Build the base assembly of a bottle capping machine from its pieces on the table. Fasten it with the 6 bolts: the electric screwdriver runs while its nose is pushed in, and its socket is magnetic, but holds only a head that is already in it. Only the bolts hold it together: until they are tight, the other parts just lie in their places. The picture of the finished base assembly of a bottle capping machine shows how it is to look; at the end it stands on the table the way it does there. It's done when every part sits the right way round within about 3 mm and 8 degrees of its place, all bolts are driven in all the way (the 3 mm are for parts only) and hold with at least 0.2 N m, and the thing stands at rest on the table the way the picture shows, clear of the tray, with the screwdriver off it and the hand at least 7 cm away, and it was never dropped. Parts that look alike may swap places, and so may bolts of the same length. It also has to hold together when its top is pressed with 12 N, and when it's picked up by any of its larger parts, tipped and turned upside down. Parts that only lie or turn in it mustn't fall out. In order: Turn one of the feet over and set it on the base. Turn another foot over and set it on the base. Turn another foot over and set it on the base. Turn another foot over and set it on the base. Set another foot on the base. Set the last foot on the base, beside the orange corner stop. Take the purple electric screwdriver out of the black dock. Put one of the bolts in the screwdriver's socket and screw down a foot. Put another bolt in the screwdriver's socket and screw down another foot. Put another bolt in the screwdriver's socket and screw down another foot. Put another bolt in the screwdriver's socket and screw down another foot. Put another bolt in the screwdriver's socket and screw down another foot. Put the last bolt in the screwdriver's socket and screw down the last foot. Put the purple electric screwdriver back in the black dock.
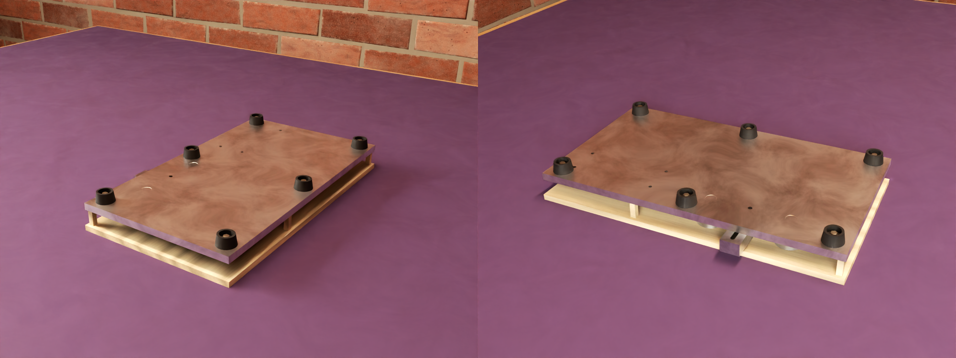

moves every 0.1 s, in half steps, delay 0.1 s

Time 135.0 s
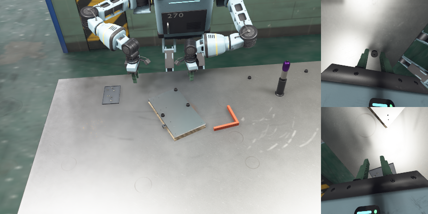C545 R446791594500600500486500401032e389721645 L522817623500600500480500598032e598753628

hold
hold
L500500500500500500497
hold
L500500500500500500497
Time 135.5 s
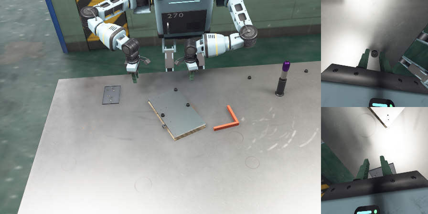C545 R446791594500600500486500401032e389721645 L522817623500600500480500598029e598753628

hold
L500500500500500500497
hold
L500500500500500500497
